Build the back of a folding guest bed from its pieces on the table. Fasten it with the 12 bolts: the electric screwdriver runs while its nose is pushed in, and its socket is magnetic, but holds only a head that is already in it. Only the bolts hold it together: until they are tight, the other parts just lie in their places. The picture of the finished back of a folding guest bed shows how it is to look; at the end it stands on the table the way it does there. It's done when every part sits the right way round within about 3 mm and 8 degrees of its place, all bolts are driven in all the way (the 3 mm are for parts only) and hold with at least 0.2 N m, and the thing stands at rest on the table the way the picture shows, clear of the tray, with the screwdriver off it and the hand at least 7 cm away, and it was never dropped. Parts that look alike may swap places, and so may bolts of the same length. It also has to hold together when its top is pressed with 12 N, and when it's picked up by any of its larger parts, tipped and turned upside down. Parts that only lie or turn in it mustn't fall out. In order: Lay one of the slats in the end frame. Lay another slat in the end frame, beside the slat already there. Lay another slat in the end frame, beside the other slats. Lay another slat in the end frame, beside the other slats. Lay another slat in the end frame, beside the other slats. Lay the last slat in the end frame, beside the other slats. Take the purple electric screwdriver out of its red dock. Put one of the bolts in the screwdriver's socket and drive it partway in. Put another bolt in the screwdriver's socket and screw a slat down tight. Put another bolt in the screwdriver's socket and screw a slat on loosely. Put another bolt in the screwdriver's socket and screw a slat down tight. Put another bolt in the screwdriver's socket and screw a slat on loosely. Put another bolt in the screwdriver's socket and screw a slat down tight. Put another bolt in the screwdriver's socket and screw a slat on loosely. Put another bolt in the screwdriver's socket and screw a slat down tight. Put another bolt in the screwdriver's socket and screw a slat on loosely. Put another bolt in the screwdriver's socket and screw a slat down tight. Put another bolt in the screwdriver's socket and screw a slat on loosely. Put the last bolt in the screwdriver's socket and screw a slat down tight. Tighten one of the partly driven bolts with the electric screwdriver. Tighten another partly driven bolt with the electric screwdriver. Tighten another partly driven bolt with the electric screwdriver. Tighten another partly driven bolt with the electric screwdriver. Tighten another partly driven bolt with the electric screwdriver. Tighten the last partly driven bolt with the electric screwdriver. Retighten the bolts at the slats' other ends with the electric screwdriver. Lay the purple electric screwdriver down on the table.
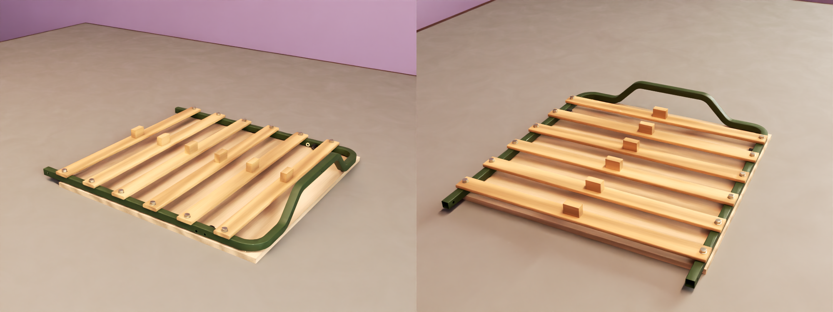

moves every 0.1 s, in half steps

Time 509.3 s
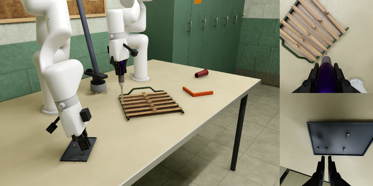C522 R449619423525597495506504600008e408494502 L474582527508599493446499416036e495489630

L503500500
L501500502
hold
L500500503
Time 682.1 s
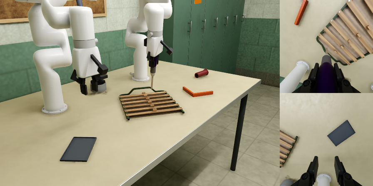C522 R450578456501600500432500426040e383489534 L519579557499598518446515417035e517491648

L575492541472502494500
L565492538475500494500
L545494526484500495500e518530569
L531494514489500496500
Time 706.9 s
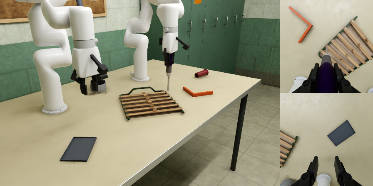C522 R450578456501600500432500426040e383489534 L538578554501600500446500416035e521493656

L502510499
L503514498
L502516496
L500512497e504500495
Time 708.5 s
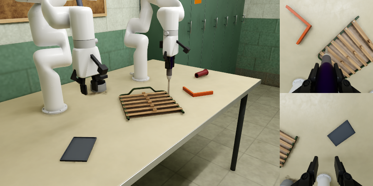C522 R450578456501600500432500426040e383489534 L538582553501600500446500416035e521493654

hold
L497500502
hold
hold
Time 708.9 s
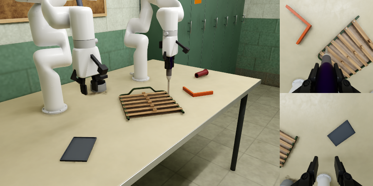C522 R450578456501600500432500426040e383489534 L538583554501600499446500416035e521493655

hold
hold
L500502497
L500508497
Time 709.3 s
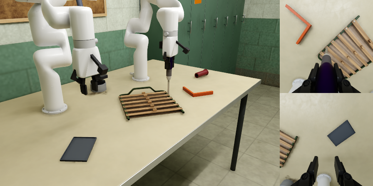C522 R450578456501600500432500426040e383489534 L538583553501600500446501416035e521493654

hold
L501508502
L501508502
hold
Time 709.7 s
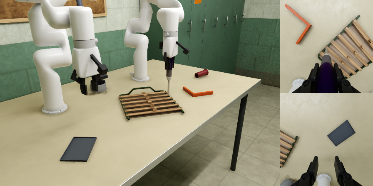C522 R450578456501600500432500426040e383489534 L538583553501600501446501416035e520492653

L498508501
hold
hold
hold
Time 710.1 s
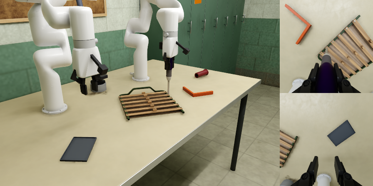C522 R450578456501600500432500426040e383489534 L538584553501600501446501416035e520492653

hold
L500508500
hold
L500508503
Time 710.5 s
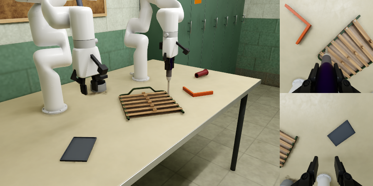C522 R450578456501600500432500426040e383489534 L538584553501600501446501416035e520492653

L500508503
hold
hold
hold
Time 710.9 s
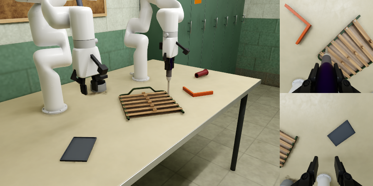C522 R450578456501600500432500426040e383489534 L538584553501600501446501416035e520492653

hold
hold
hold
hold
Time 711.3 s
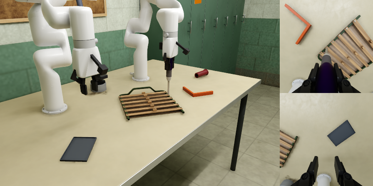C522 R450578456501600500432500426040e383489534 L538584553501600500446501416035e520492653

hold
L500506500
L500500500
L500496500
L500502503
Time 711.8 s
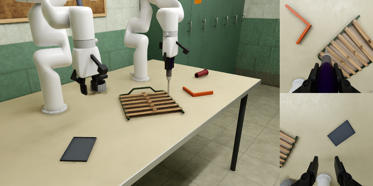C522 R450578456501600500432500426040e383489534 L538583553501600501446501416035e520492653

L501512502
L500512500
hold
hold
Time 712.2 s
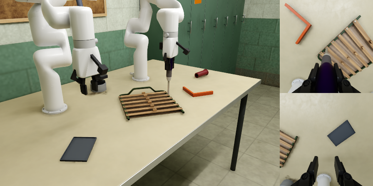C522 R450578456501600500432500426040e383489534 L538584553501600501447501415035e520492653

hold
hold
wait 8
L498506501
L500504503
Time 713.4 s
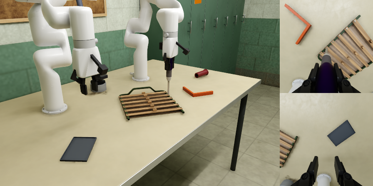C522 R450578456501600500432500426040e383489534 L538584553501600501446501416035e520492653

L505500504496500505500
L515500506496500511500
L529500508493500521500e523510510
L539504511492500529500
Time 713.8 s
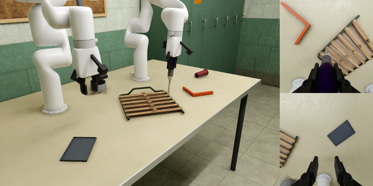C522 R450578456501600500432500426040e383489534 L542584554490600498446493416035e522493655

L550510512490500536500
L553512512491500537500e543516497
L551514514491498535500
L545514513492498532500
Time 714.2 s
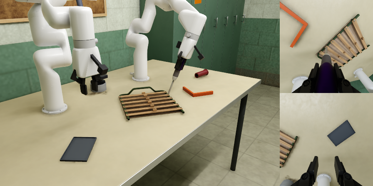C522 R450578456501600500432500426040e383489534 L553586557463593492451473417035e531497654

L533508510493500521500
L521498507497502512500
L512488506499500506500
L508482507
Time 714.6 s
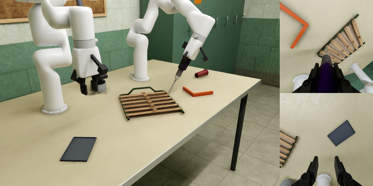C522 R450578456501600500432500426040e383489534 L557586559455589490454467418035e537501655

L499482506
L499488506
L500494503
hold
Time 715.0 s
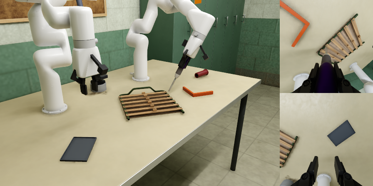C522 R450578456501600500432500426040e383489534 L557584560455589490454467418035e536500656

hold
hold
L501498502
hold
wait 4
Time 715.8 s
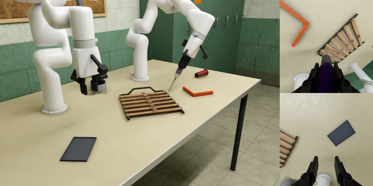C522 R450578456501600500432500426040e383489534 L557584560455589490454467418035e536500656

L498494497
L494490492500500497500
L484482482503500488500
L471480472506500478500
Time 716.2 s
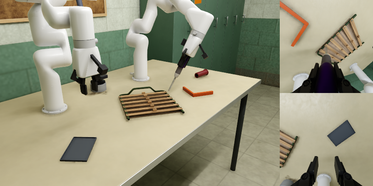C522 R450578456501600500432500426040e383489534 L556582558457590490453468417035e534498655

L457482458509502465500
L448486449511500459500
L443488446511500459500
L454492454509500465500e455482462
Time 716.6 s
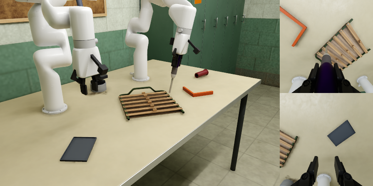C522 R450578456501600500432500426040e383489534 L545579548485599497447490416035e521492647

L467494465506500475500
L478494474504500482500
L490494487
L496496495500500497500
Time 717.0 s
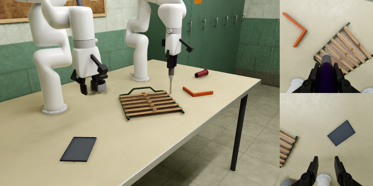C522 R450578456501600500432500426040e383489534 L539578543499600500446500416035e515490642

hold
hold
hold
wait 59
L503502500
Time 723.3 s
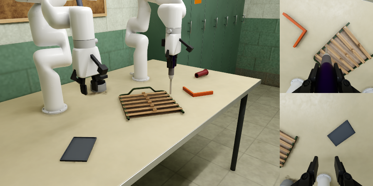C522 R450578456501600500432500426040e383489534 L539578543499600500446500416035e515490642

L504506499
L504512499
L503514498
L503512498
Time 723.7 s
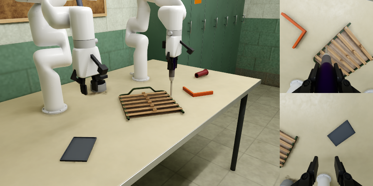C522 R450578456501600500432500426040e383489534 L540581542499600501446500416035e514490640

L503508498
L500506500
L500504500
hold
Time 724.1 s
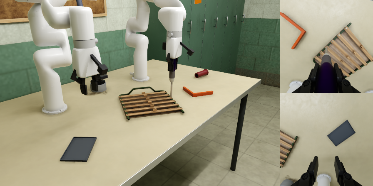C522 R450578456501600500432500426040e383489534 L541582542499600500446500416035e513490639

hold
hold
hold
hold
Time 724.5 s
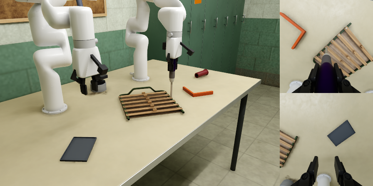C522 R450578456501600500432500426040e383489534 L541582542499600500446500416035e513490639

hold
hold
hold
hold
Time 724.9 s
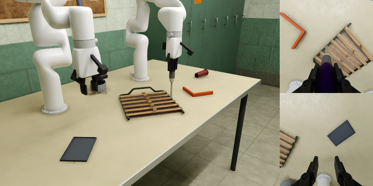C522 R450578456501600500432500426040e383489534 L541582542499600500446500416035e513490639

L502500499
L502500499
L502504499
L502508499
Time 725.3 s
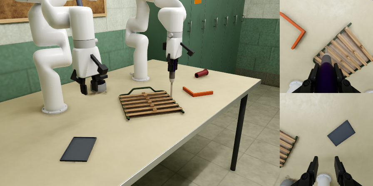C522 R450578456501600500432500426040e383489534 L541583542499600501446500416035e512490639

L500510500
hold
L500508500
hold
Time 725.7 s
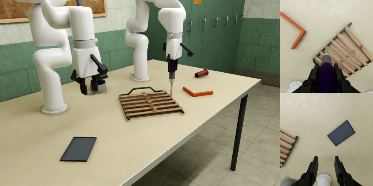C522 R450578456501600500432500426040e383489534 L541583542499600501446500416035e511490638

L501508502
hold
L501508502
hold
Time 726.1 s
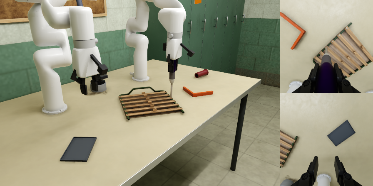C522 R450578456501600500432500426040e383489534 L541584542499600501446500416035e511490638

L500508500
hold
hold
hold
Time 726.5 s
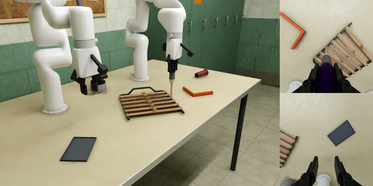C522 R450578456501600500432500426040e383489534 L541584542499600501446500416035e511490637

hold
L500508500
hold
L501508502
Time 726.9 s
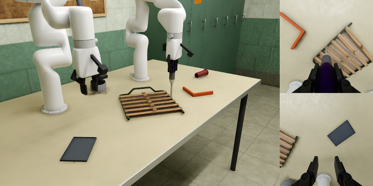C522 R450578456501600500432500426040e383489534 L541584542499600501446500416035e511490637

hold
L500508503
hold
hold
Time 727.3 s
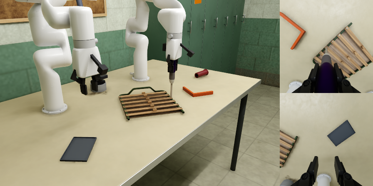C522 R450578456501600500432500426040e383489534 L541584542499600501446500416035e511490638

L501500502
L501494502499500498500
L501504502
L503512500e502500496
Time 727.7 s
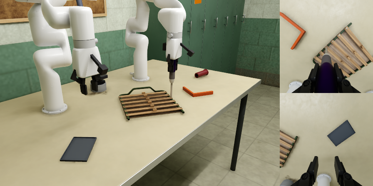C522 R450578456501600500432500426040e383489534 L541584542499600500446500416035e512490639

L503514500
hold
hold
hold
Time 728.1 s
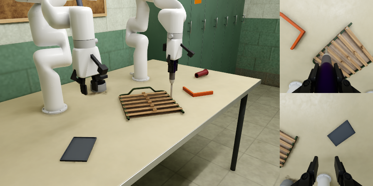C522 R450578456501600500432500426040e383489534 L541584542498600501446500416035e512490638

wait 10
L500506500
L500504500
L502502506496500498500
L505500514490500500500
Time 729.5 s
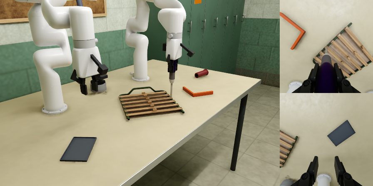C522 R450578456501600500432500426040e383489534 L541584542499600500446500416035e513490639

L509502528481500505500
L512506541473500508500
L513510553467500510500
L515514559464500513500e539556635
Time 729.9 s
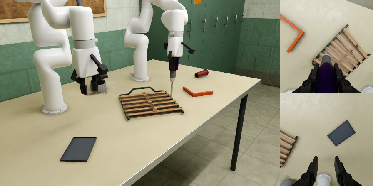C522 R450578456501600500432500426040e383489534 L543584549495598481446481418035e524495660

L514516557464500513500
L512516551470502513500
L507510538479502509500
L501502527488502507500
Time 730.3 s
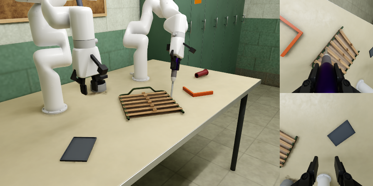C522 R450578456501600500432500426040e383489534 L546587559488590458448458425035e526507683

L498492520494502505500
L498484514497500502500
L495484509
L496488508
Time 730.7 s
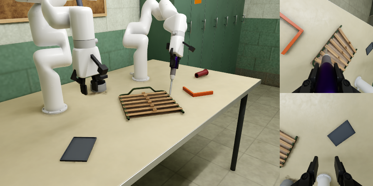C522 R450578456501600500432500426040e383489534 L545585563486588455449455427035e525511689

hold
hold
L500498500
hold
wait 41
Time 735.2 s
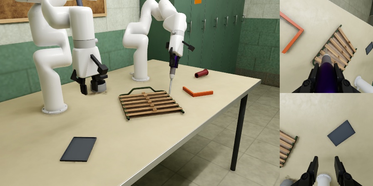C522 R450578456501600500432500426040e383489534 L545584563486588455449455427035e524511689

L501494494503500500500
L501488484504500499500
L499484466514500495500
L495484445524500492500
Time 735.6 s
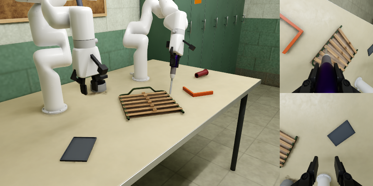C522 R450578456501600500432500426040e383489534 L545583560487591460449459424035e526507684

L493482419531500488500e509428364
L492484402537500486500
L491486403539500485500
L490488412535500486500
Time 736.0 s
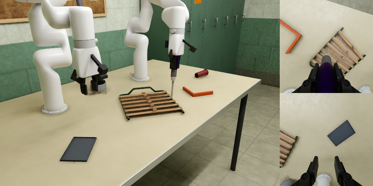C522 R450578456501600500432500426040e383489534 L543580539497599489446489417035e522492650

L497488434526498488500
L500486457513500490500
L504490476505500494500e409508431
hold
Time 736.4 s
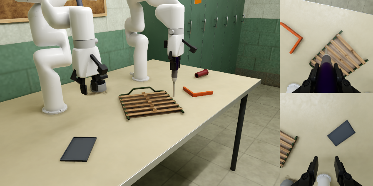C522 R450578456501600500432500426040e383489534 L542578531503600498445500416035e497490626

L502500499
hold
hold
hold
hold
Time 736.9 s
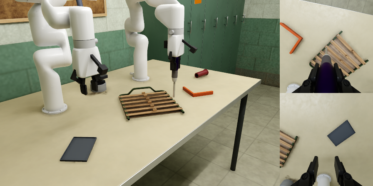C522 R450578456501600500432500426040e383489534 L542578531503600498446500416035e496490625

hold
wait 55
L502500499
L502506499
L503512498
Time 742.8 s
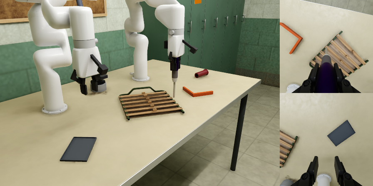C522 R450578456501600500432500426040e383489534 L542579531503600498446500416035e495491624

L503516498
L503514498
L502510499
L503506500
